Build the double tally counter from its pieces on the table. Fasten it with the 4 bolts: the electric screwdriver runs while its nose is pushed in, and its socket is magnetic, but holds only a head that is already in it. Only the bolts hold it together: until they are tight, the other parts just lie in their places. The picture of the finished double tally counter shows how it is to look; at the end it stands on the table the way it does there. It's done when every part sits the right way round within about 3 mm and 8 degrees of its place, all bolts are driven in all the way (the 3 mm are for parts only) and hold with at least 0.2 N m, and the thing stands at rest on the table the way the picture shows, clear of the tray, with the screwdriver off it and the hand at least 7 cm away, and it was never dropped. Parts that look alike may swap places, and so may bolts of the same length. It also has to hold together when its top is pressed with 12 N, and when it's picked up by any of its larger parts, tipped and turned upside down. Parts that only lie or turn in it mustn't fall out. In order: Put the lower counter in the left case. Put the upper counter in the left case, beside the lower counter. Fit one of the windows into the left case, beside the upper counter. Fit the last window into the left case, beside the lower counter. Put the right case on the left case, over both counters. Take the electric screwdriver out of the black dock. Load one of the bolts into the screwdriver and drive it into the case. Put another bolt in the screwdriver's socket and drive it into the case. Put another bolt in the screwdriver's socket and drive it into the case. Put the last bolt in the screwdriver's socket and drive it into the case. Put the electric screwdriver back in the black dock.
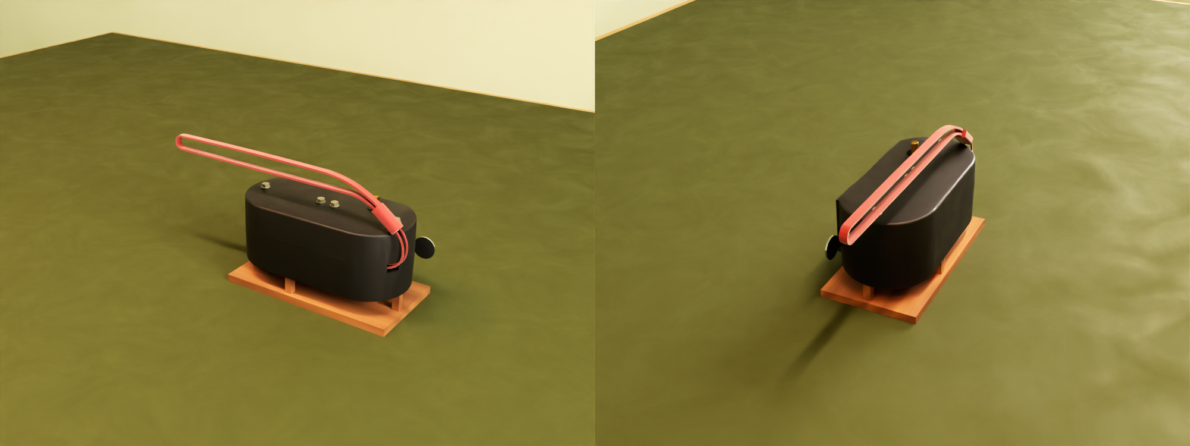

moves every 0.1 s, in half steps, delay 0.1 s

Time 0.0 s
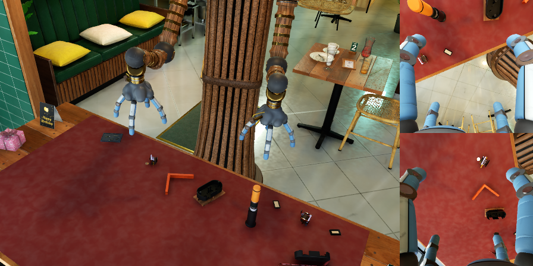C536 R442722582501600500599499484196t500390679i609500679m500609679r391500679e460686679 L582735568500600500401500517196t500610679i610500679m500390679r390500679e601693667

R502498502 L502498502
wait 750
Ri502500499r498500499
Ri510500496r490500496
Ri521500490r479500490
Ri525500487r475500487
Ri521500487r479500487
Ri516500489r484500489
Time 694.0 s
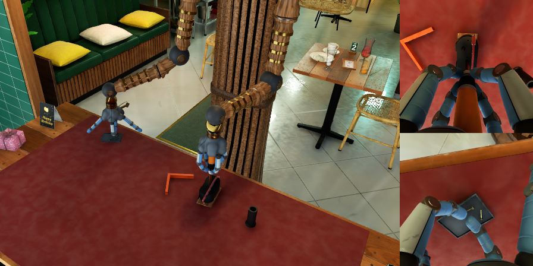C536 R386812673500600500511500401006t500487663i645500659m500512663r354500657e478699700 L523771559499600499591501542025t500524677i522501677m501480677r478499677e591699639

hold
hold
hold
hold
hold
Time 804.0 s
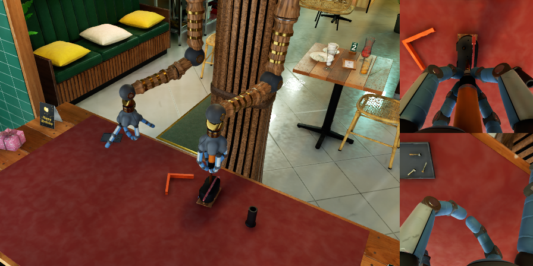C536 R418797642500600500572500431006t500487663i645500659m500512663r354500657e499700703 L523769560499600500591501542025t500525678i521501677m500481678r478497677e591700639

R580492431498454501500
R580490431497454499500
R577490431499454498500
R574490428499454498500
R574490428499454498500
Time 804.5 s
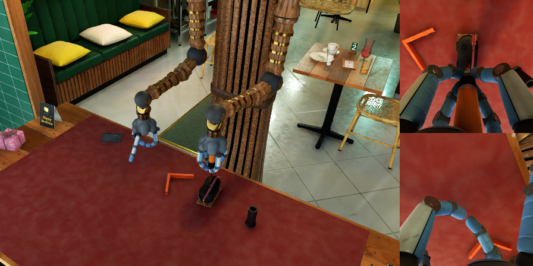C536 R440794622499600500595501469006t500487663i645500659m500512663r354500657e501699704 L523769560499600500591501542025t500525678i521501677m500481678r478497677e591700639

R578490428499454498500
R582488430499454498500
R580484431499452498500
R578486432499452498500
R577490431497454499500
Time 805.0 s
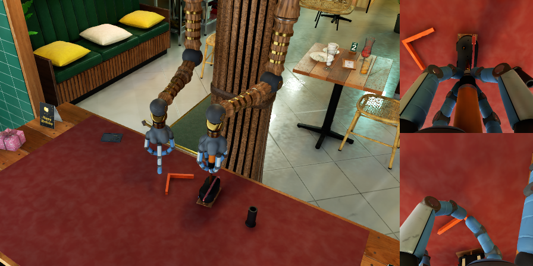C536 R462791602500600501599500515006t500487663i645500659m500512663r354500657e494700699 L523769560499600500591501542025t500525678i521501677m500481678r478497677e591700639

R576492429497454499500
R575490430499454498500
R562498440499462498500e456490442
R540518462498474497500 Li467500477
R520530483498488497500
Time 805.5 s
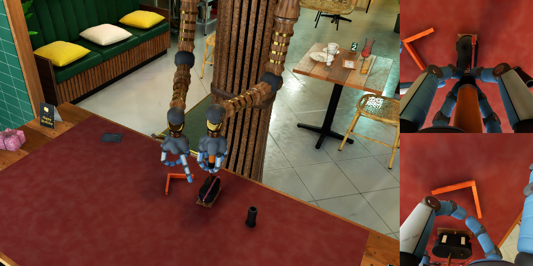C536 R482790583499600500584501555006t500487663i645500659m500512663r354500657e484698685 L523769560499600500591501542025t500525678i521501677m500481678r478497677e591700639

R510526494
R502516499
R499506503499500498500
hold
hold
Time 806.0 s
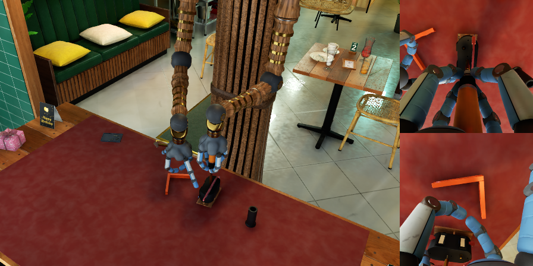C536 R485796580500600500580499559006t500487663i645500659m500512663r354500657e482697681 L523769560499600500591501542025t500525678i521501677m500481678r478497677e591700639

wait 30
Lm501536474
hold
hold
hold
hold
hold
hold
hold
hold
Lr534505477
hold
hold
hold
hold
hold
hold
hold
hold
hold
hold
hold
hold
hold
hold
hold
hold
hold
hold
Li467499478
hold
hold
hold
hold
hold
hold
hold
hold
hold
hold
hold
hold
hold
hold
hold
hold
hold
hold
hold
hold
hold
hold
hold
Lm500536474
hold
hold
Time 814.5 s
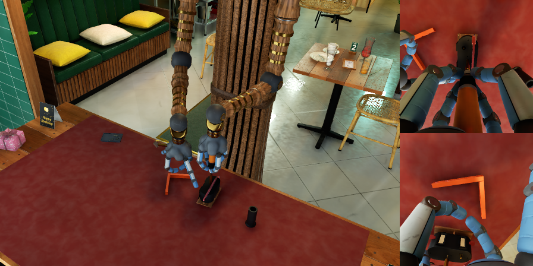C536 R485796580501600500580499559006t500487663i645500659m500512663r354500657e482697681 L523769560499600500591501542025t500525678i521501678m500481678r478497677e591700639

hold
hold
hold
hold
hold
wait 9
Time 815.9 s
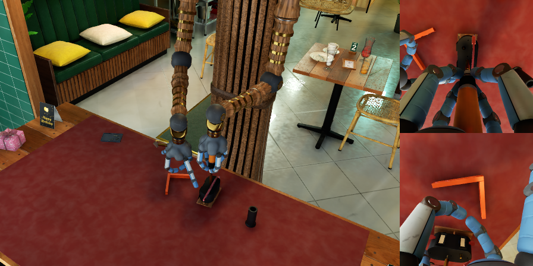C536 R485796580501600500580499559006t500487663i645500659m500512663r354500657e482697681 L523769560499600500591501542025t500525678i521501677m500481678r478497677e591700639

Lt500474485
hold
hold
hold
hold
hold
hold
hold
hold
hold
hold
hold
hold
hold
hold
hold
hold
hold
hold
Li467500477
hold
hold
hold
hold
Lt500474484
hold
Lm501536474
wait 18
L498498501
hold
hold
hold
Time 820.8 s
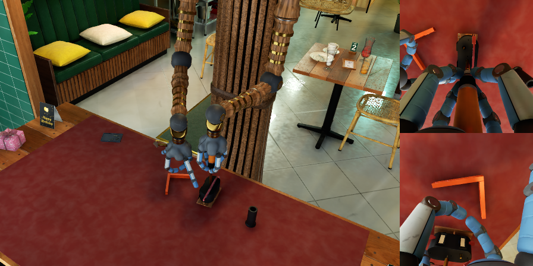C536 R485796580501600500580499559006t500487663i645500659m500512663r354500657e482697681 L522769559499600500591501542025t500525678i521501678m500481678r478497677e591700639

hold
hold
hold
hold
hold
Li467499478
hold
hold
hold
hold
hold
hold
hold
hold
hold
hold
hold
hold
hold
hold
hold
hold
hold
hold
hold
hold
hold
hold
hold
hold
hold
hold
hold
hold
hold
hold
hold
hold
hold
hold
hold
hold
hold
hold
hold
hold
hold
hold
hold
hold
hold
hold
hold
hold
hold
hold
L498498501
hold
L499498503
Lm500536474
hold
hold
hold
hold
hold
hold
hold
hold
hold
hold
hold
hold
hold
hold
hold
hold
hold
hold
hold
hold
hold
hold
hold
hold
hold
hold
hold
hold
hold
hold
hold
hold
hold
hold
hold
hold
hold
hold
hold
hold
hold
hold
hold
hold
hold
hold
hold
hold
hold
hold
hold
hold
hold
hold
hold
Lm501536474
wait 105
L501498502
L501504502
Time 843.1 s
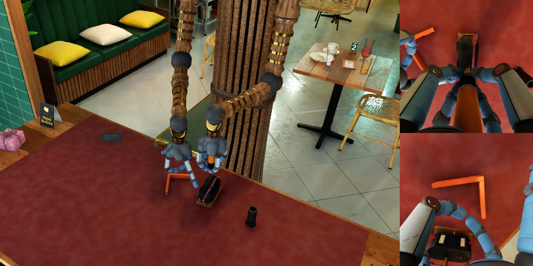C536 R485796580501600500580499559006t500487663i645500659m500512663r354500657e482697681 L522769559499600500591501542025t500525678i521501678m500481678r478497677e591700639

L501508502
L501512502m500535474
L501516502
L501516502r533505478
R500500500 L502518503
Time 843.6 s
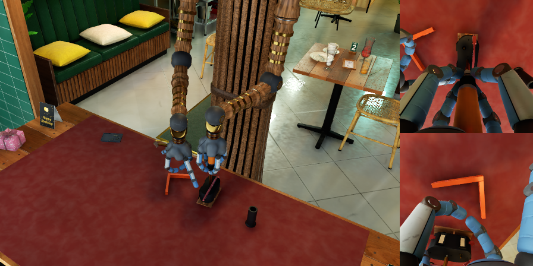C536 R485796580501600500580499559006t500487663i645500659m500512663r354500657e482697681 L522771559499600500591501542025t500525678i521501677m500481677r478497677e591699638

L502520503498500501500i466499477m500534476r534503477
L502522503
hold
hold
L502522503
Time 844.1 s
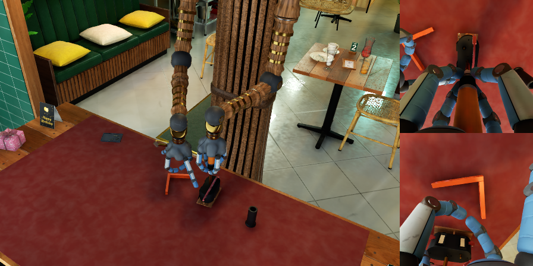C536 R485796580501600500580500559006t500487663i645500659m500512663r354500657e481697680 L522771559499600500591501542024t500525678i521501677m500481677r478497677e591699638

hold
hold
hold
hold
L503522505
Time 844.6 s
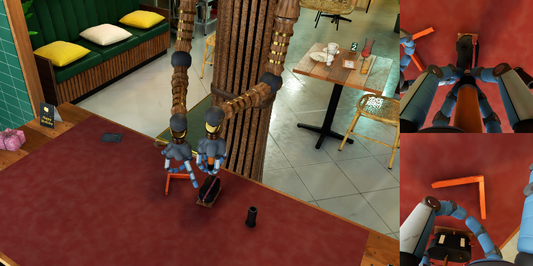C536 R485796580501600500580499559006t500487663i645500659m500512663r354500657e481697680 L522771559500600500591500543024t500525678i521501677m500481677r478497677e590700637

hold
hold
hold
hold
hold
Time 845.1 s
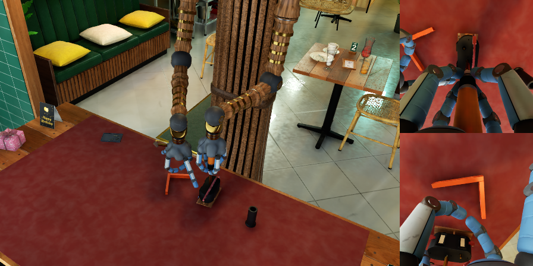C536 R485796580501600500580499559006t500487663i645500659m500512663r354500657e481697680 L522771559500600500591500543024t500525678i521501677m500481677r478497677e591700638

L502522503
hold
hold
hold
hold
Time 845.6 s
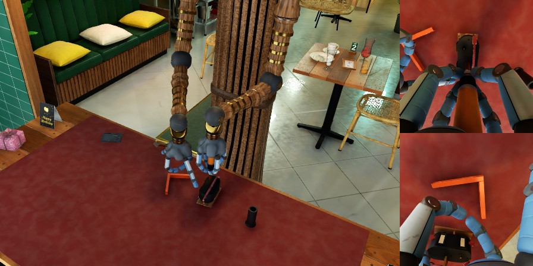C536 R485796580501600500580499559006t500487663i645500659m500512663r354500657e481697680 L522772559500600500591500543024t500525678i521501677m500481677r478497677e591700638

hold
hold
hold
hold
L502522503
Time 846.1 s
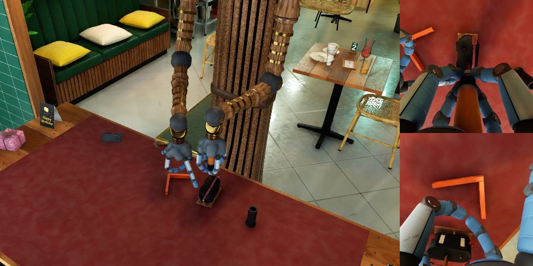C536 R485796580501600500580499559006t500487663i645500659m500512663r354500657e481697680 L522772559500600500590500543024t500525678i521501677m500481677r478497677e591700638

hold
hold
hold
hold
hold
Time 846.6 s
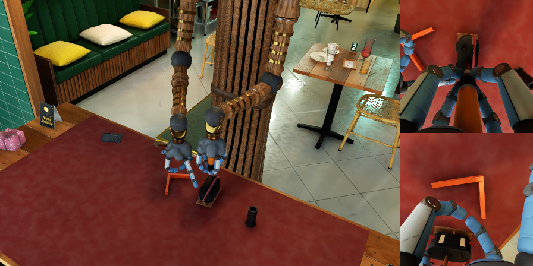C536 R485796580501600500580499559006t500487663i645500659m500512663r354500657e481697680 L522772559500600500590500543024t500525678i521501677m500481677r478497677e591700638

hold
hold
L502522503
hold
hold
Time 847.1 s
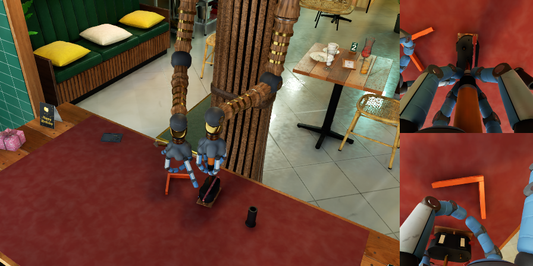C536 R485796580501600500580499559006t500487663i645500659m500512663r354500657e481697680 L522772559500600500590500543024t500525678i521501677m500481677r478497677e591700638

hold
hold
hold
hold
hold
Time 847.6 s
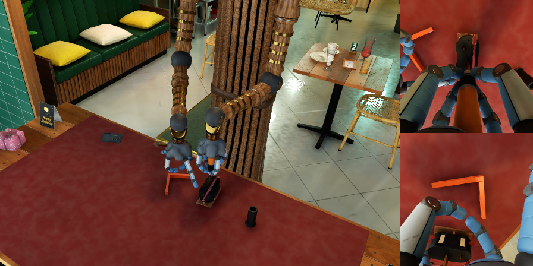C536 R485796580501600500580499559006t500487663i645500659m500512663r354500657e481697680 L522772559500600500590500543024t500525678i521501677m500481677r478497677e591700638

hold
L502522503
hold
hold
L502520503
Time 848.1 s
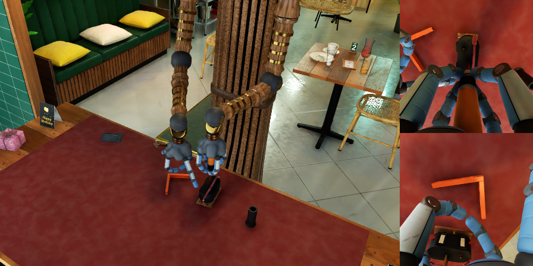C536 R485796580501600500580499559006t500487663i645500659m500512663r354500657e481697680 L522772559500600500590500543024t500525678i521501677m500481677r478497677e591700638

hold
hold
L502522503
hold
hold
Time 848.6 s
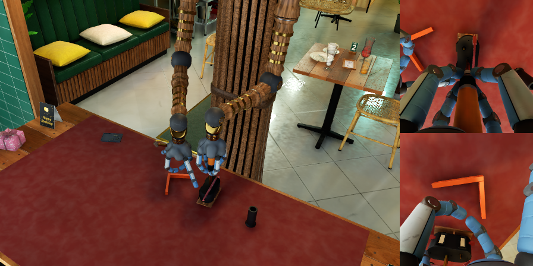C536 R485796580501600500580499559006t500487663i645500659m500512663r354500657e481697680 L522772559500600500590500543024t500525678i521501677m500481677r478497677e591700638

hold
hold
hold
hold
hold
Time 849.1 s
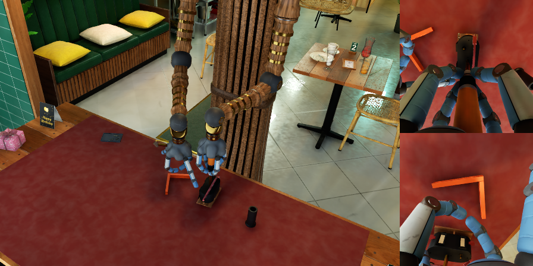C536 R485796580501600500580499559006t500487663i645500659m500512663r354500657e481697680 L522773559500600500590500543024t500525678i521501677m500481677r478497677e591700638

hold
L502522503
hold
hold
hold
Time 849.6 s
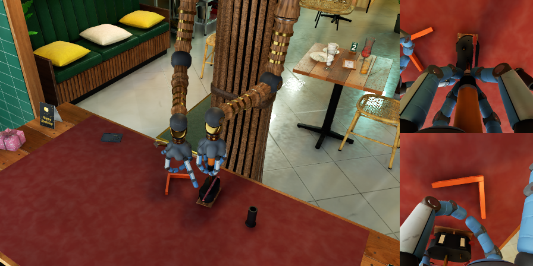C536 R485796580501600500580499559006t500487663i645500659m500512663r354500657e481697680 L522773559500600500590500543025t500525678i521501677m499481677r478497677e591700638

hold
hold
hold
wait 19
L502512503
L502504503
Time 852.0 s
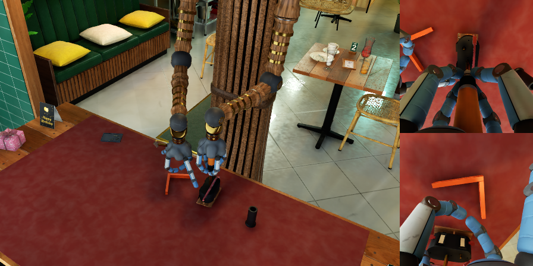C536 R485796580501600500580499559006t500487663i645500659m500512663r354500657e481697680 L522773559500600500591500543025t500525678i521501677m499481677r478497677e591700638

L502498503
L502494503
L502496503
L502498503
hold
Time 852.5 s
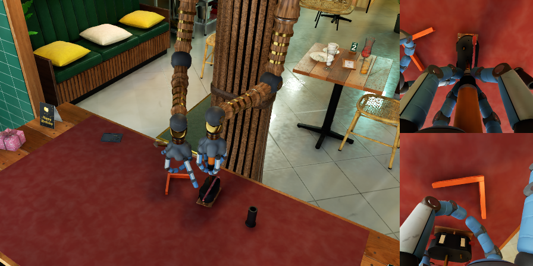C536 R485796580501600500580499559006t500487663i645500659m500512663r354500657e481697681 L522771559499600500591501543025t500525678i521501677m499481678r478497677e591700639

hold
hold
hold
hold
hold
hold
hold
hold
hold
hold
hold
hold
hold
hold
hold
Lm501535475
hold
hold
hold
hold
hold
hold
hold
hold
hold
hold
hold
hold
hold
hold
hold
hold
hold
hold
hold
hold
Lm500535475
hold
hold
hold
hold
hold
hold
hold
hold
hold
hold
hold
hold
hold
Lr535503476
hold
hold
hold
hold
hold
hold
hold
hold
hold
hold
hold
hold
hold
hold
hold
hold
hold
hold
hold
hold
hold
hold
hold
hold
Lr535504476
hold
hold
hold
hold
hold
hold
hold
hold
hold
hold
hold
hold
hold
hold
hold
hold
hold
hold
hold
Lt500475485
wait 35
L503498505497500502500
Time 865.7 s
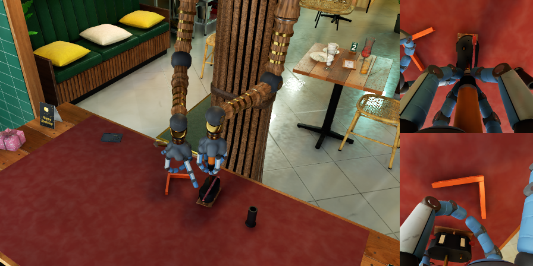C536 R485796580501600500580499559006t500487663i645500659m500512663r354500657e481697681 L522771559499600499591501542025t500525678i521501677m499481678r478497677e591700639

L506498510493500504500
L510500517488500507500
L515502521483500510500
L518504526477500516500
L521506532474500518500
